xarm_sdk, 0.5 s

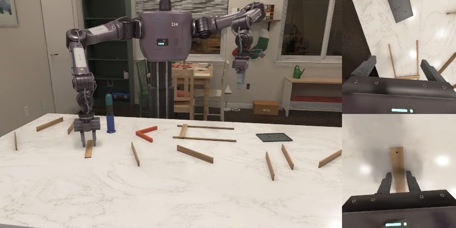R 451 -445 772, 0 0 -100, 0 100 0, 35. L 461 289 1022, 0 0 -100, 82 -57 0, 110. Base. Camera 1647 -332 1273, -93 21 -30, 22 97 0
right.set_servo_cartesian([451.0, -445.2, 772.1, 179.9, -0.1, -179.9])
right.set_gripper_position(274)
left.set_servo_cartesian([461.3, 289.3, 1021.5, -180.0, 0.1, 55.1])
left.set_gripper_position(850)
base.move(0.0, 0.0, 0.0)

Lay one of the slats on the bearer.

right.set_servo_cartesian([451.2, -444.4, 771.1, 179.9, -0.1, -179.9])
right.set_gripper_position(164)
left.set_servo_cartesian([461.7, 289.3, 1021.3, -179.9, 0.1, 55.1])
base.move(0.0, 0.2, 0.0)
